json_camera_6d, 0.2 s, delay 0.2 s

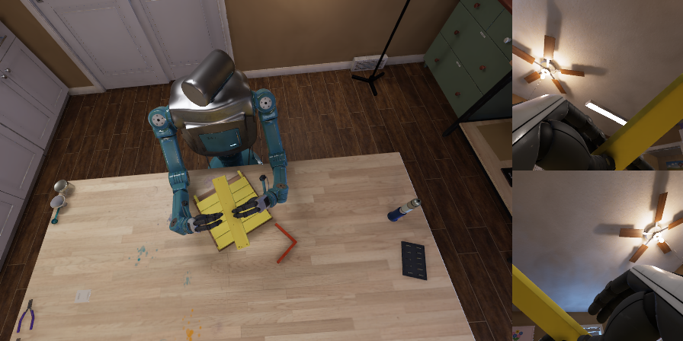R -139 171 863, 95 -31 -8, -3 15 -99, 28, tips 15 26 124, 21 68 126, 4 68 126. L -73 150 861, -94 31 -11, -14 -9 99, 5, tips 15 -36 125, 21 -56 126, 4 -57 125. Base. Camera 1157, -6 -45 -89
{"right": {"position": [-0.139, 0.171, 0.863], "rotation": [-0.317, -0.939, -0.131, -0.030, 0.148, -0.989], "gripper": 0.028, "thumb": [0.015, 0.026, 0.124], "index": [0.021, 0.068, 0.126], "middle": [0.004, 0.068, 0.126]}, "left": {"position": [-0.073, 0.150, 0.861], "rotation": [-0.300, -0.945, -0.131, -0.141, -0.092, 0.986], "gripper": 0.005, "thumb": [0.015, -0.036, 0.125], "index": [0.021, -0.056, 0.126], "middle": [0.004, -0.057, 0.125]}, "base": [0.000, 0.000, 0.000]}

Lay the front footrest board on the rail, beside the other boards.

{"right": {"position": [-0.110, 0.161, 0.862], "rotation": [-0.322, -0.938, -0.130, -0.038, 0.150, -0.988], "gripper": 0.028, "thumb": [0.015, 0.025, 0.124], "index": [0.021, 0.068, 0.126], "middle": [0.004, 0.068, 0.126]}, "left": {"position": [-0.074, 0.150, 0.861], "rotation": [-0.300, -0.945, -0.131, -0.141, -0.092, 0.986], "gripper": 0.000, "thumb": [0.017, -0.054, 0.118], "index": [0.020, -0.043, 0.121], "middle": [0.005, -0.051, 0.123]}, "base": [0.000, 0.000, 0.000]}
